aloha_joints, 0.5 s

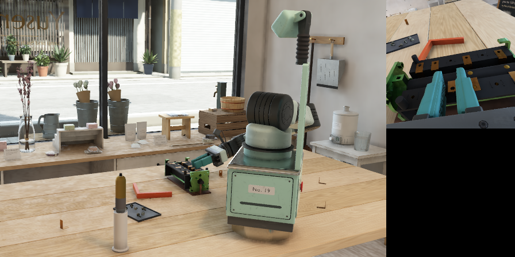R joints 111 99 64 86 -13 58 69, 319 -376 88, 72 63 -31, 66 -75 0, 19. Camera -153 1513 623, 25 -95 -20, -97 -26 3
[1.933, 1.727, 1.112, 1.494, -0.225, 1.011, 1.206, 0.21]

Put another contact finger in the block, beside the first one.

[1.918, 1.622, 1.093, 1.579, -0.275, 0.915, 1.294, 0.21]
